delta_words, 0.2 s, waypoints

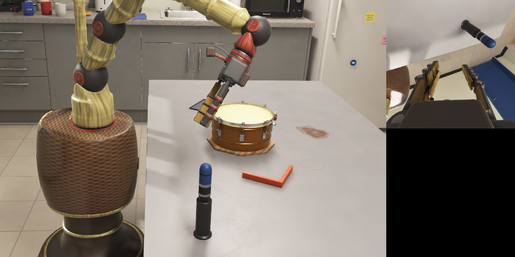R 46 439 1120, -48 82 -31, 5 -33 -94, 60. Base. Camera 694, 1 39 92, 100 -3 0

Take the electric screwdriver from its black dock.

R left 2 up 2 near 47 tipaway 3 cw 9 tipright 8 B500500500
